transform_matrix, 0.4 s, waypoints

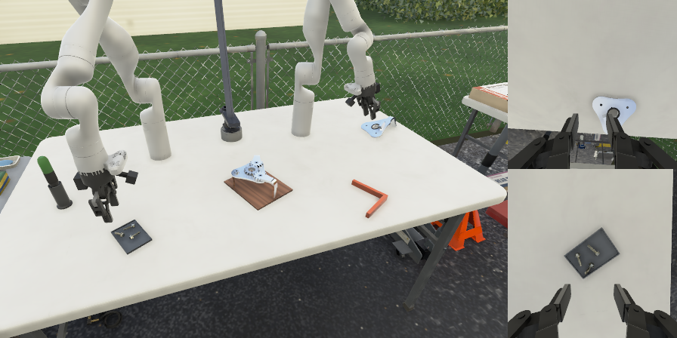R 506 -468 121, 0 0 -100, 98 -17 0, 61. L 228 563 145, 2 36 -93, -100 -5 -4, 40. Camera 1204 -267 679, -78 24 -58, 30 95 0
right matrix: 0.173 0.985 0.004 0.506 0.985 -0.173 -0.002 -0.468 -0.001 0.004 -1.000 0.121; gripper: 0.061
left matrix: 0.060 -0.998 0.015 0.228 -0.932 -0.051 0.360 0.563 -0.358 -0.036 -0.933 0.145; gripper: 0.040

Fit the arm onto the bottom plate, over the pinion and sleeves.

right matrix: 0.173 0.985 0.003 0.506 0.985 -0.173 -0.002 -0.468 -0.001 0.004 -1.000 0.121
left matrix: 0.448 -0.894 0.025 0.180 -0.815 -0.397 0.423 0.655 -0.368 -0.210 -0.906 0.122
